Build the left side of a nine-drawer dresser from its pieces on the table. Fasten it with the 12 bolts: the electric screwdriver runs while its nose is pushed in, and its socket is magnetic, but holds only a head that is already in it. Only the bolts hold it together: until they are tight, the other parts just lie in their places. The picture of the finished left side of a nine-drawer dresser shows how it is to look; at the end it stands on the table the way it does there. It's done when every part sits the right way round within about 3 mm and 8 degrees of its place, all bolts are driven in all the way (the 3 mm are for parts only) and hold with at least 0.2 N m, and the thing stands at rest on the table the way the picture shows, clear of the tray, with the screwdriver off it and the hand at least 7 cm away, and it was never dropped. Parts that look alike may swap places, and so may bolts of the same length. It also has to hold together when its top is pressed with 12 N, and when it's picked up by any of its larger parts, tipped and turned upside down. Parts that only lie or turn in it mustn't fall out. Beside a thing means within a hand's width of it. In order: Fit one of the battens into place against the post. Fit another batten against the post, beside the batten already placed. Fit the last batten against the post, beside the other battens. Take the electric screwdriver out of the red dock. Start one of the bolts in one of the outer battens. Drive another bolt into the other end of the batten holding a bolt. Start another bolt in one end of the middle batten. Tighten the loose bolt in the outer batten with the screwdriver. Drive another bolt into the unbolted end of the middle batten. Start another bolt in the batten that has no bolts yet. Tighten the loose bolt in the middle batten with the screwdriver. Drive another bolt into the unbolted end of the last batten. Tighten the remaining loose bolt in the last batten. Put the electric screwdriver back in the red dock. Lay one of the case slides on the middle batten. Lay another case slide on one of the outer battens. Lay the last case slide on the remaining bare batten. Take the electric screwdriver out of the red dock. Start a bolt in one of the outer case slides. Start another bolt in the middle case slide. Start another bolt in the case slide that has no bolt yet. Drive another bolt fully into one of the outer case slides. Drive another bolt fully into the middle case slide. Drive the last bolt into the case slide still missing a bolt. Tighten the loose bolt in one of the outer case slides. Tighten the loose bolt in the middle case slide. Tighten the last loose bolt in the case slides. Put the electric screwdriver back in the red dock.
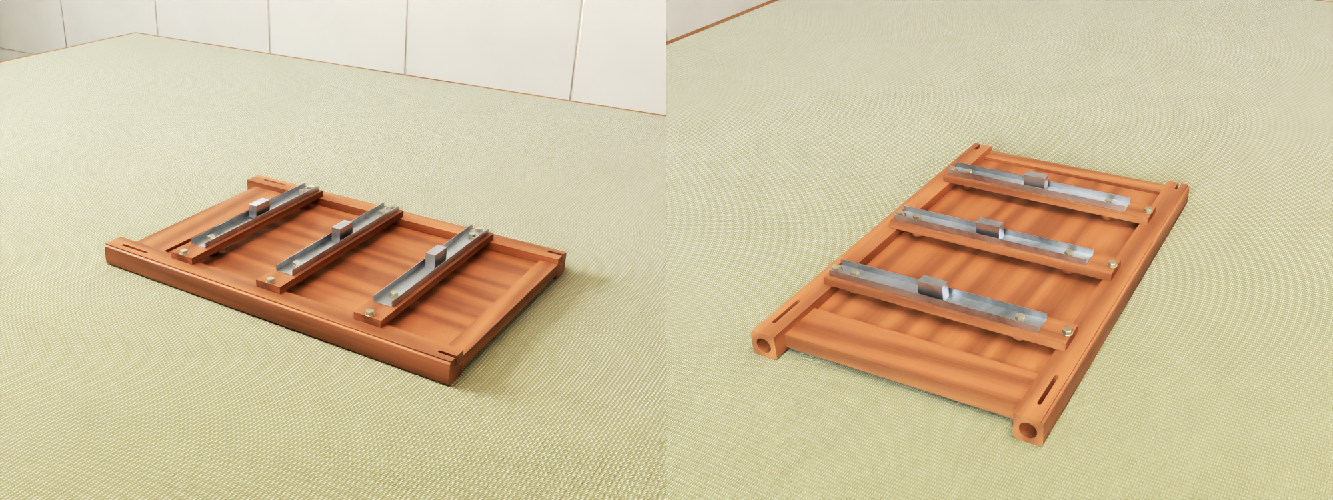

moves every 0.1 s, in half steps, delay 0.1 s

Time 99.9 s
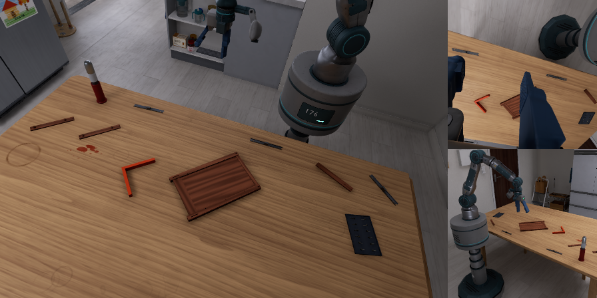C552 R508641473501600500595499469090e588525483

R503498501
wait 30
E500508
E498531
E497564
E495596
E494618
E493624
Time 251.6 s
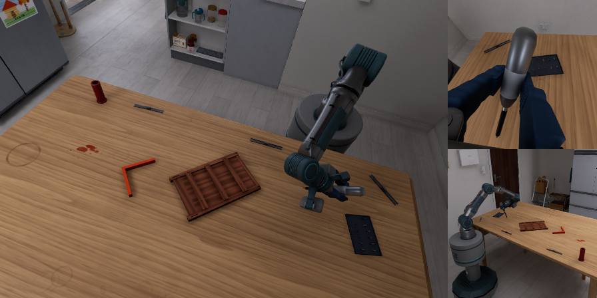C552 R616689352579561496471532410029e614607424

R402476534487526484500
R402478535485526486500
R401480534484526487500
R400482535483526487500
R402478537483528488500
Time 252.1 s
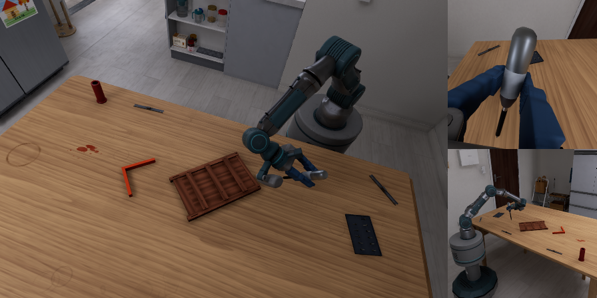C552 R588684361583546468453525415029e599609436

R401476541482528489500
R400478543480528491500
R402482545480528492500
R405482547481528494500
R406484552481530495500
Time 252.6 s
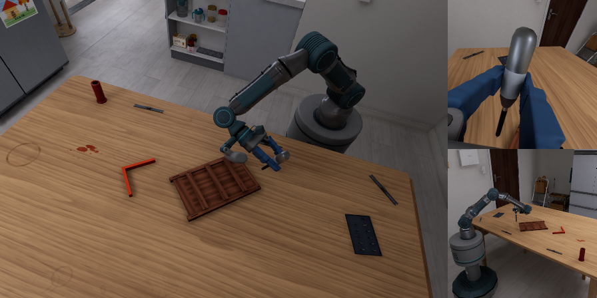C552 R560679372575530440434517426029e586613448

R407486558479532494500
R408486560479532495500
R409484559478532498500
R415484558478532499500
R421492558478532500500
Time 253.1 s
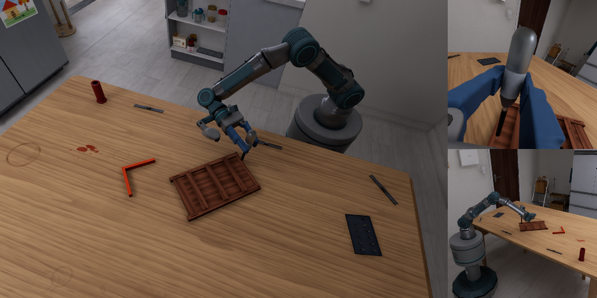C552 R533676387555513417416507446029e577618462

R431500552482528500500
R449510537487522501500
R472516521491514501500
R490516509
R501510503
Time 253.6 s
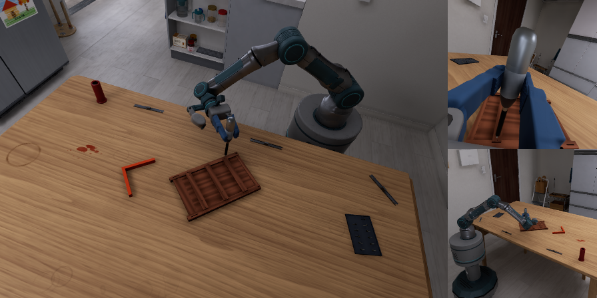C552 R517678399535500406406500465029e572623471

hold
hold
hold
hold
hold
hold
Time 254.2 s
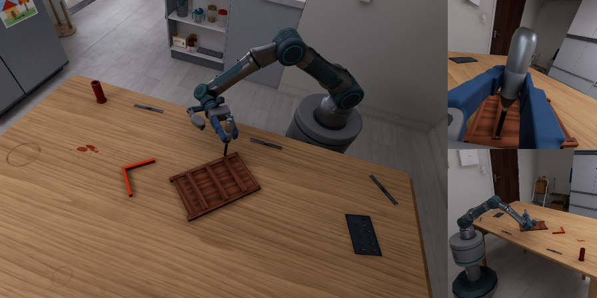C552 R516679399534500406406500466029e571624471

hold
hold
hold
hold
hold
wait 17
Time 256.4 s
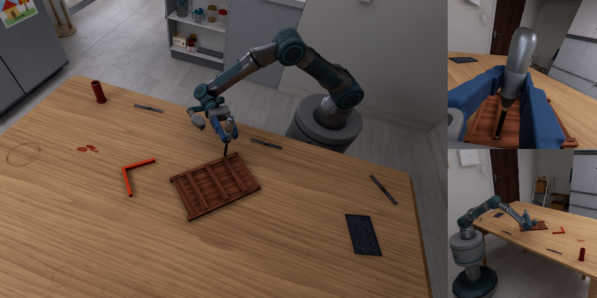C552 R516679399534500406406500466029e571624471

hold
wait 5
R504496499
R506498496
R506500496
hold
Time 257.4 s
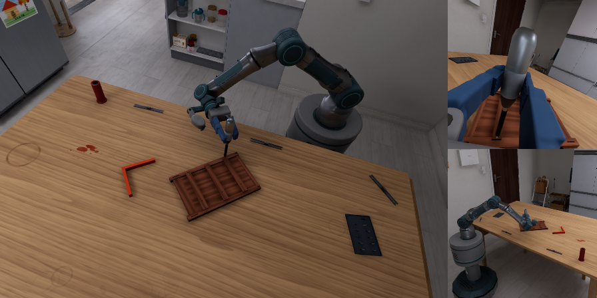C552 R517680399534500406406500466029e571624471

hold
R502498501
hold
R502498501
R503498503
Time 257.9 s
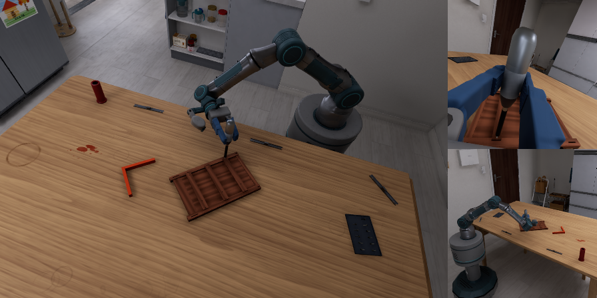C552 R517680398534500406406500466029e571624471

hold
hold
hold
R504498501
hold
R502496501
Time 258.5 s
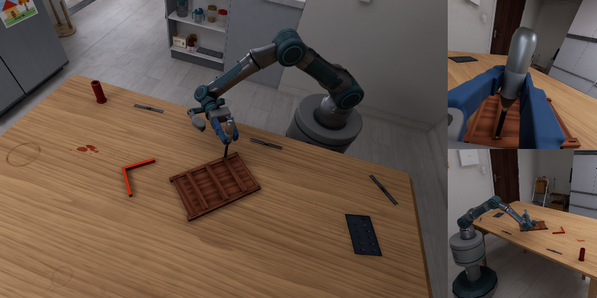C552 R517681398534500406406500466029e571624471

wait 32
R502498501
R502500501
hold
R504498501
R504500501
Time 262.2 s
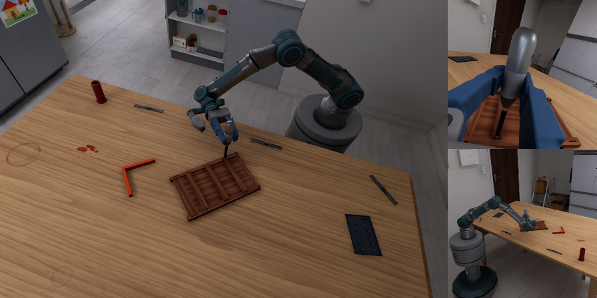C552 R517681398534500406406500466029e570625471

hold
R504500501
hold
R502498501
hold
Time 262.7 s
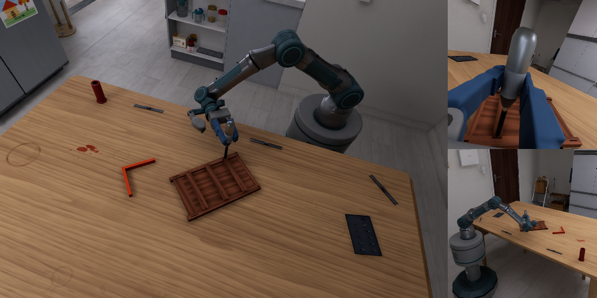C552 R517682398534500406406500466029e570625471

hold
hold
R502498501
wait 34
R504500501
hold
R504502501
R502502501
R502504501
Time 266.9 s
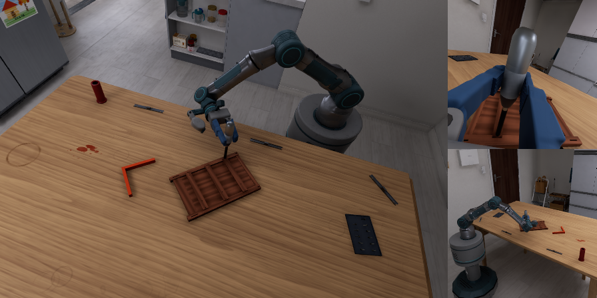C552 R517683398534500406406500466029e570626470

hold
hold
hold
R502502501
hold
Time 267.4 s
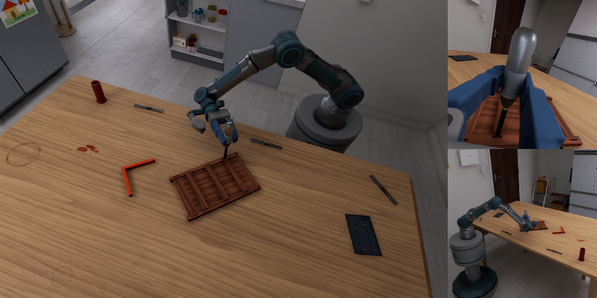C552 R517683398534500406406500466029e570626470

R504502501
hold
hold
hold
hold
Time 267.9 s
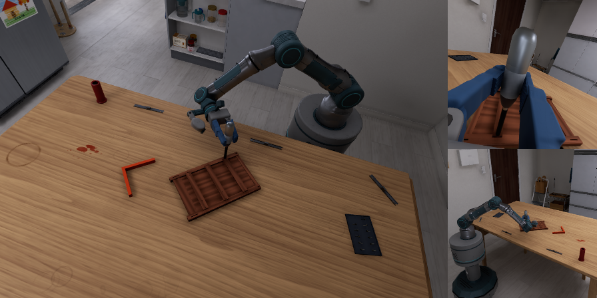C552 R517683398534500406406500466029e570626470

hold
hold
R502500501
R502498501
hold
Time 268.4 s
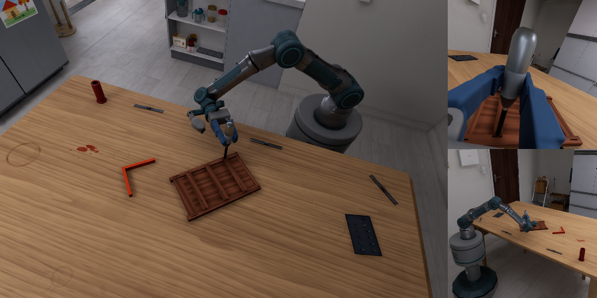C552 R517683398534500406406500466029e570626470

hold
hold
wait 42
R504498499502500501500
R506498494508500503500
R510500484515500505500
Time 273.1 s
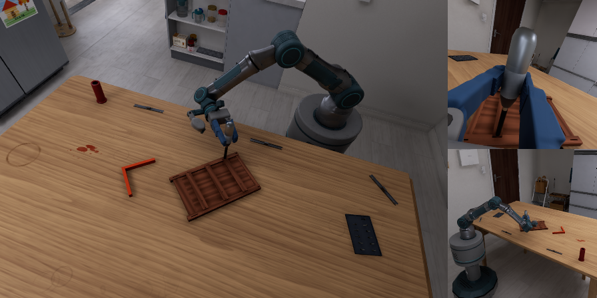C552 R517683398534500406406500466029e570626470

R513504477523502508500
R515508469528500510500
R517510466532500512500
R517514466536500513500
R517514466534502512500
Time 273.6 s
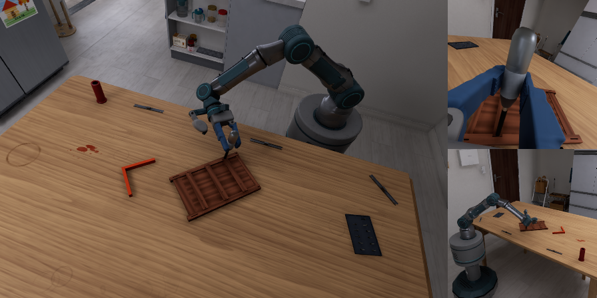C552 R520685391534524409406500465029e576618466

R514508469530502511500
R517496472524500509500
R525480473515498506500
R540470472504494501500
R561472467497488497500
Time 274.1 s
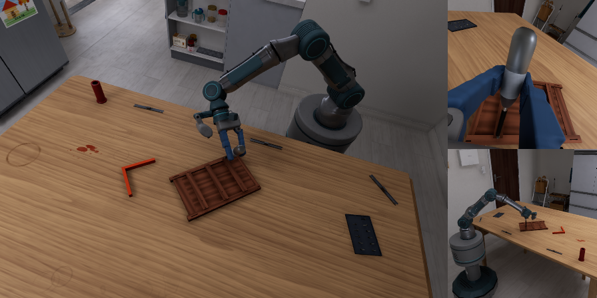C552 R524687382530548418406500465029e584610461

R578476464495484496500
R591482458493480495500
R597486456492480494500
R598488455491478491500
R601486456491478491500
